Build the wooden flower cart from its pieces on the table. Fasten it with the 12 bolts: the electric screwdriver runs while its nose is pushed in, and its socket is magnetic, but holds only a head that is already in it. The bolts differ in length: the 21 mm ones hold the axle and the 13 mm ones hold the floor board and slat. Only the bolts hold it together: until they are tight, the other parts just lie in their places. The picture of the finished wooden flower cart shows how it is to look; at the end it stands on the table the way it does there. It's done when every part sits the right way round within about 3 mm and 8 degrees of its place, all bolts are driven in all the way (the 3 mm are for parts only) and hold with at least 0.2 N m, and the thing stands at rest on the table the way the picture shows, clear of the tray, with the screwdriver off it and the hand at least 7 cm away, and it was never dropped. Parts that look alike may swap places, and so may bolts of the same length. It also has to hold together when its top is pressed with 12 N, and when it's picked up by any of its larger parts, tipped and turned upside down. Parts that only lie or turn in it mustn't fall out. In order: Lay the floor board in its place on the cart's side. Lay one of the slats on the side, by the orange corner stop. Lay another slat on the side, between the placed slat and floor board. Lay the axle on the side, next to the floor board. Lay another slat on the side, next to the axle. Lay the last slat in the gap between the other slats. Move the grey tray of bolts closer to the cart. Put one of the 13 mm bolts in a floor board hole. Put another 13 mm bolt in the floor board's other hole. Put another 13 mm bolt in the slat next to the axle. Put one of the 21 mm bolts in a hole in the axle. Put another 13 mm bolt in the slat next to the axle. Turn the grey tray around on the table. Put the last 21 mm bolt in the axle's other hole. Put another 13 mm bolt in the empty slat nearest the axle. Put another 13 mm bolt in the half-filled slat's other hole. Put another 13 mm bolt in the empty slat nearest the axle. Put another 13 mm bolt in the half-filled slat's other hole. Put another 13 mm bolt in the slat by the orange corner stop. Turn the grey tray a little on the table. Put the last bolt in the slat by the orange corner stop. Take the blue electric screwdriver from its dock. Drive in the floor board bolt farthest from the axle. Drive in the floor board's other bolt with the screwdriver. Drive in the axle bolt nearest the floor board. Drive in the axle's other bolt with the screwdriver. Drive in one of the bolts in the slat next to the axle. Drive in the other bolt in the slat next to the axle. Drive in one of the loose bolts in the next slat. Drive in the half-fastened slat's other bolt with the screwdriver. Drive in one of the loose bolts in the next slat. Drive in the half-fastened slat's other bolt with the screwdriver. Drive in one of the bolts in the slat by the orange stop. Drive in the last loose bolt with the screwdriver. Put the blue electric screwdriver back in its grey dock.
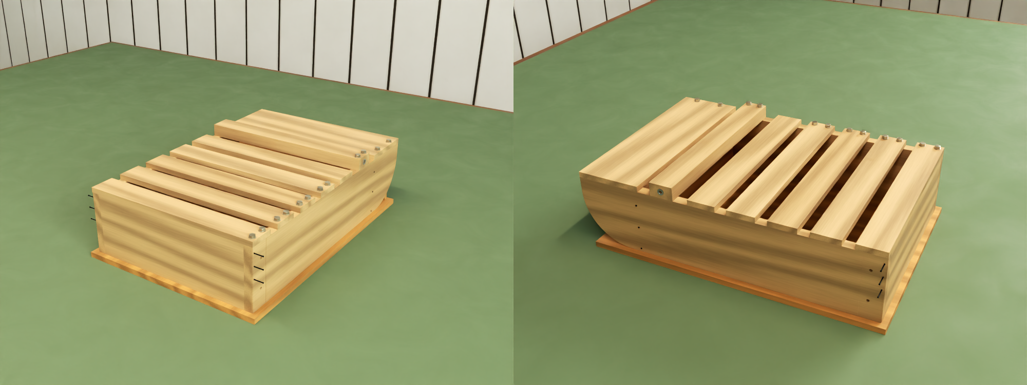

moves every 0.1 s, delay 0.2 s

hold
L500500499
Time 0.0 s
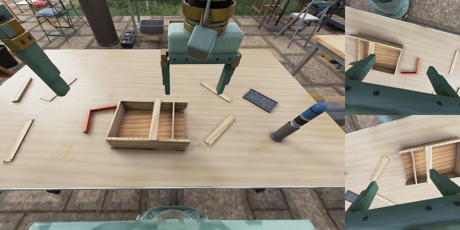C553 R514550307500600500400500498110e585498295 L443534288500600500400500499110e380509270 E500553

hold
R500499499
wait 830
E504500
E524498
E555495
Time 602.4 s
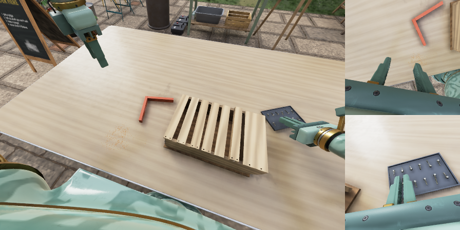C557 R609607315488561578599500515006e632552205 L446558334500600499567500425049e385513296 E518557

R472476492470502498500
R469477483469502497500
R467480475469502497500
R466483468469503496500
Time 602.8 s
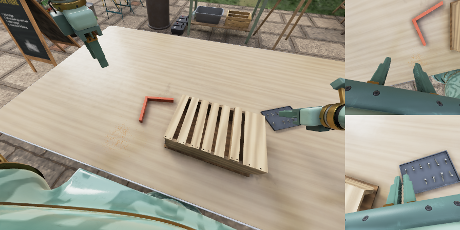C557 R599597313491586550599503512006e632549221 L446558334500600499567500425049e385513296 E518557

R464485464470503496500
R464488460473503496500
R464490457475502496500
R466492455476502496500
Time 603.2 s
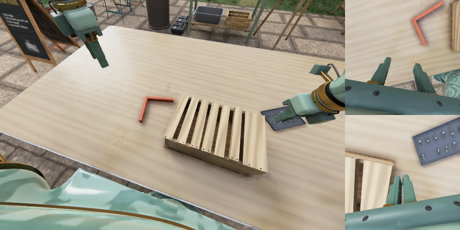C557 R584590299497600509600502507006e628542237 L446558334500600499567500425049e385513296 E518557

R468493455478502497500
R471497456481502497500
R474501460483502497500
R480505469487502498500
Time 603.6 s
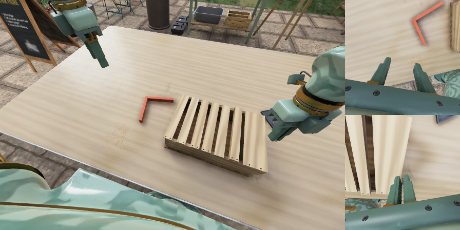C557 R570587280502597477600499504006e624540247 L446558334500600499567500425049e385513296 E518557

R486509478491501499500
R492511487
R496511494498500500500
R498509497
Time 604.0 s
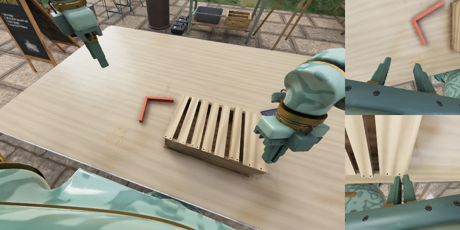C557 R563590268505592461600496503006e621544251 L446558334500600499567500425049e385513296 E518557

R499506499
hold
hold
hold
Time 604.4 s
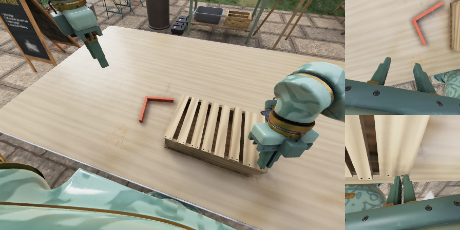C557 R562593267505592460600496503006e621546251 L446558334500600499567500425049e385513296 E518557

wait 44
R500501500500501502500
R500502501500503505500
R500503501500503505500
R500503499
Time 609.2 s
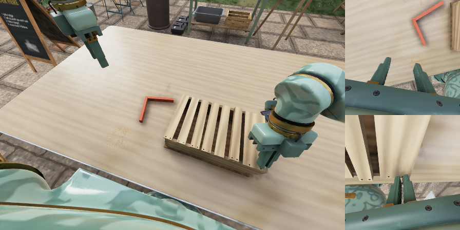C557 R562593268501592460600500501006e622547249 L446558334500600499567500425049e385513296 E518557

R500502498501500501500
hold
hold
R499500498
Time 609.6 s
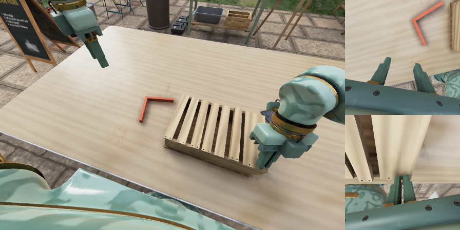C557 R562594267498592461600502500006e623548247 L446558334500600499567500425049e385513296 E518557

hold
R500500499
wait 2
R500500500
R499500501
hold
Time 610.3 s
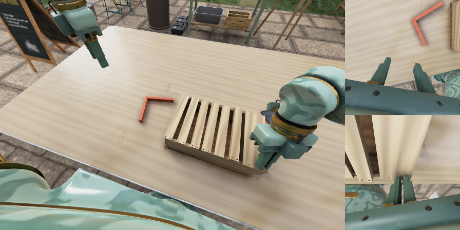C557 R562595267498592461600502500006e623548247 L446558334500600499567500425049e385513296 E518557

R499501500
R500501499
hold
hold
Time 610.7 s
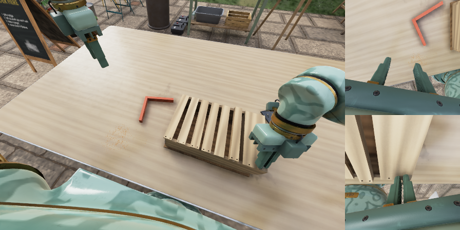C557 R562595267498592461600502500006e623548248 L446558334500600499567500425049e385513296 E518557

hold
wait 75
R500500500500500500505
hold
hold
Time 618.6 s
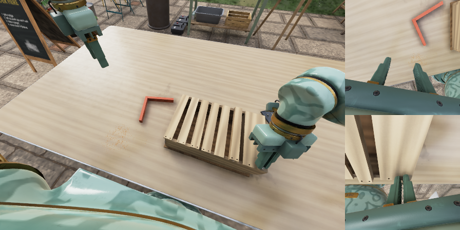C557 R562595267498592461600502500007e623548248 L446558334500600499567500425049e385513296 E518557

hold
hold
hold
R500498499
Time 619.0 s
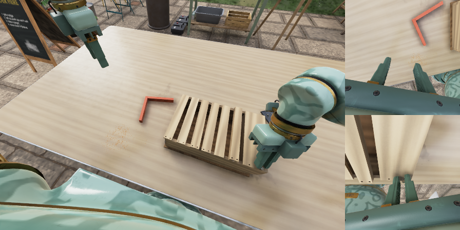C557 R562595267498592461600502500011e623548248 L446558334500600499567500425049e385513296 E518557

R500497499
R500494499
R500491499
R500490500
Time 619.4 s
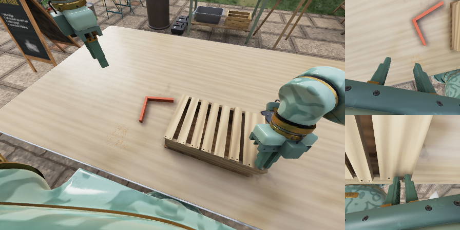C557 R562594267498592461600502500011e623548248 L446558334500600499567500425049e385513296 E518557

R502491501501500500500
R507492506505500501500
R513492513511499502500
R521494522518498503500
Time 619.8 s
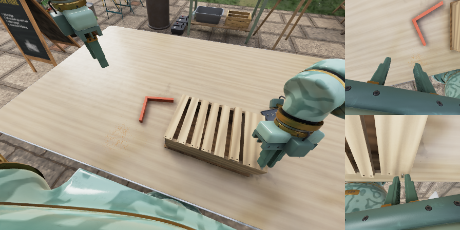C557 R563591268498593462600502500011e624545246 L446558334500600499567500425049e385513296 E518557

R528498530525498504500
R534502536529498504500
R537505538532497504500
R538508538533497503500
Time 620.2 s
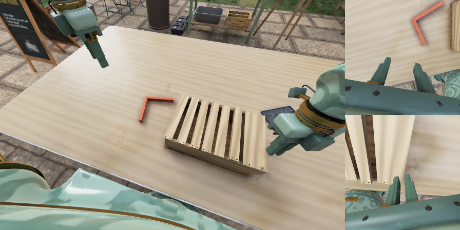C557 R573589279493599491600507504011e630544232 L446558334500600499567500425049e385513296 E518557

R539510537534497502500
R541513537534498502500
R542515536533498502500
R540516534532498501500
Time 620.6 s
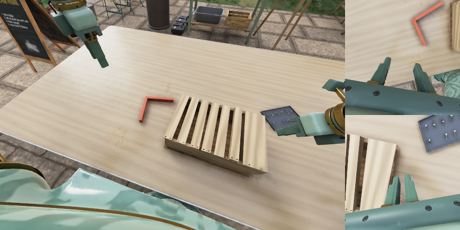C557 R589593295488592537599508512011e633546211 L446558334500600499567500425049e385513296 E518557

R536517532531499500500
R530518526526500500500
R522518519519500500500
R514516511513500500500
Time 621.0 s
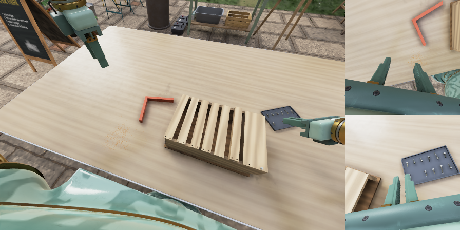C557 R605600310486567573599502517011e633548201 L446558334500600499567500425049e385513296 E518557

R506512505507500501500
R502507501
R500502500501500500500
hold
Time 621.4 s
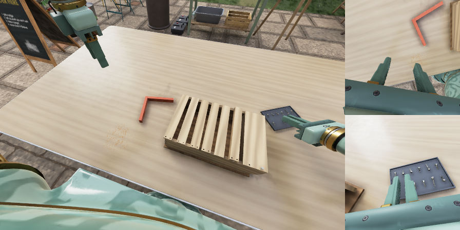C557 R610606314485555582598500518011e632551202 L446558334500600499567500425049e385513296 E518557

hold
hold
hold
hold
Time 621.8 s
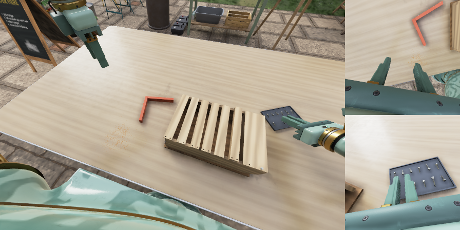C557 R610606314485555583598500518011e632551202 L446558334500600499567500425049e385513296 E518557

hold
hold
hold
hold
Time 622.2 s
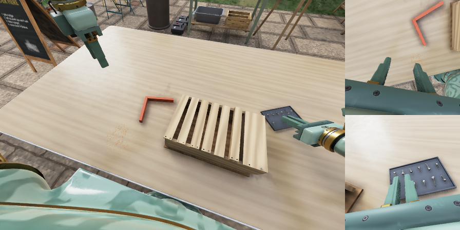C557 R610606314485555582598500518011e632552202 L446558334500600499567500425049e385513296 E518557

hold
hold
hold
hold
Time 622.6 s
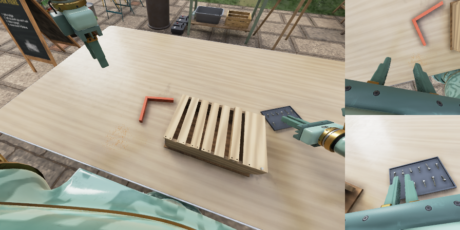C557 R610606314485555582598500518011e632552202 L446558334500600499567500425049e385513296 E518557

hold
hold
hold
hold
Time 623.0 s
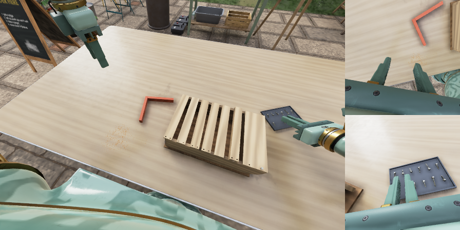C557 R610606314485555582598500518011e632552202 L446558334500600499567500425049e385513296 E518557

hold
hold
hold
hold
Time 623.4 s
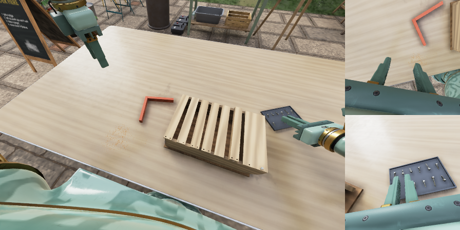C557 R610606314485555582598500518011e632552202 L446558334500600499567500425049e385513296 E518557

hold
hold
hold
hold
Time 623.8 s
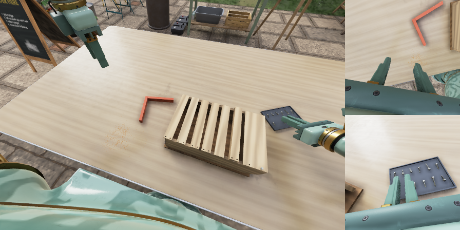C557 R610606314485555582598500518011e632552202 L446558334500600499567500425049e385513296 E518557

hold
hold
hold
hold
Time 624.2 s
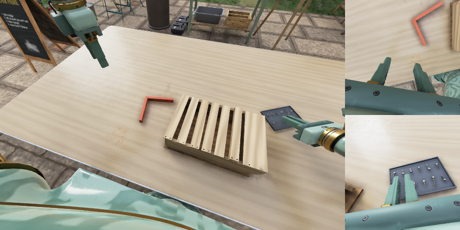C557 R610606314485555582598500518011e632552202 L446558334500600499567500425049e385513296 E518557

hold
hold
hold
hold
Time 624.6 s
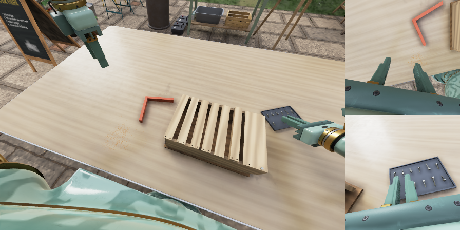C557 R610606314485555582598500518011e632552202 L446558334500600499567500425049e385513296 E518557

hold
hold
hold
hold
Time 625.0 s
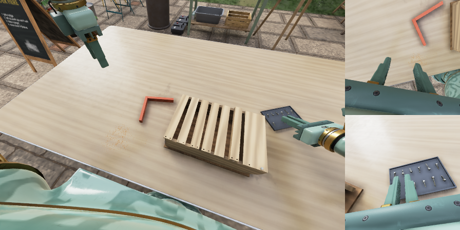C557 R610606314485555582598500518011e632552202 L446558334500600499567500425049e385513296 E518557

hold
hold
hold
hold
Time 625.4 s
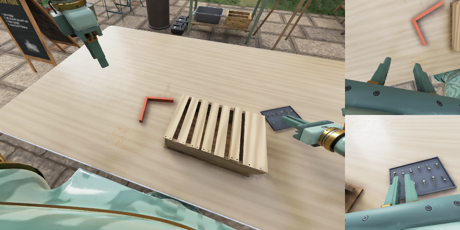C557 R610606314485555582598500518011e632552202 L446558334500600499567500425049e385513296 E518557

hold
hold
hold
R499501502
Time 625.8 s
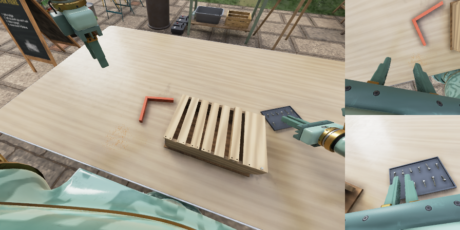C557 R610606314485555582598500518011e632552202 L446558334500600499567500425049e385513296 E518557

R498503506500499500500
R497506511
R495508517500499500500
R496509520500499500500e499510520
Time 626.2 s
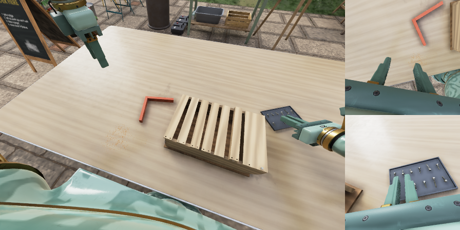C557 R610607316485555582598500518011e632554204 L446558334500600499567500425049e385513296 E518557

R497510518500498500500
R498508513
R499506506
R499505501
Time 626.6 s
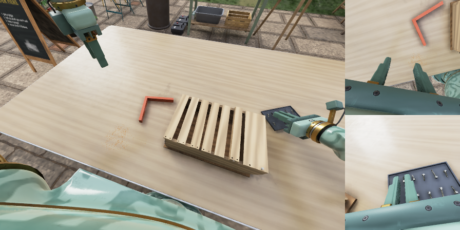C557 R607608326482555582598500521011e630554214 L444554336500600499567500426049e384510298 E518557

R500503500
R500501500
hold
hold
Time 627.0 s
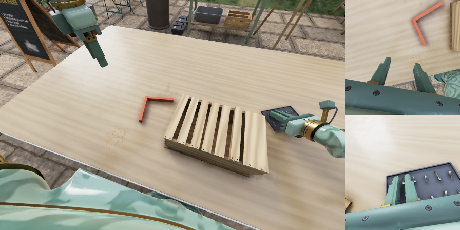C557 R606610327483555582598500521011e630555215 L444554336500600499567500426049e384510298 E518557

R499500499500500500496
hold
R500499499500500500497
hold
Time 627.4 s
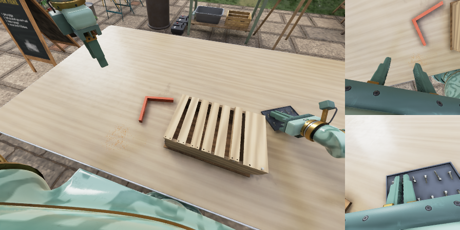C557 R606610327483555582598500521007e630555215 L444554336500600499567500426049e384510298 E518557

hold
R500500500500500500504
hold
hold
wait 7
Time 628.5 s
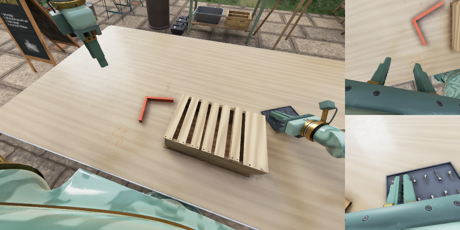C557 R606610327483555582598500521006e630555215 L444554336500600499567500426049e384510298 E518557

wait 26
R500499500
R499496499
R499493498
R497488496498500499500
R493483493496500499500
R487480488491500499500
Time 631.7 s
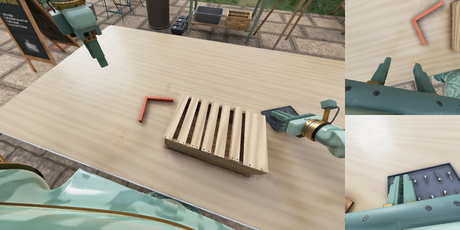C557 R606607326483556581598499521006e630554214 L444554336500600499567500426049e384510297 E518557

R481478482486500498500
R473479476481499497500
R468480471477499497500
R468482466475500497500
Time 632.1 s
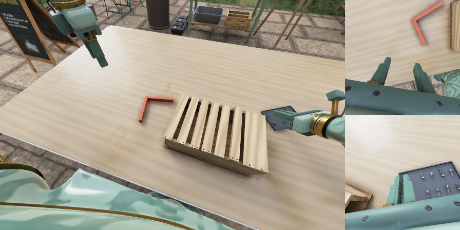C557 R598598319485570569598500521006e631548213 L444554336500600499567500426049e384510298 E518557

R468483463474500496500e500486523
R466483463473499496500
R464484463472499496500
R463488462472500496500
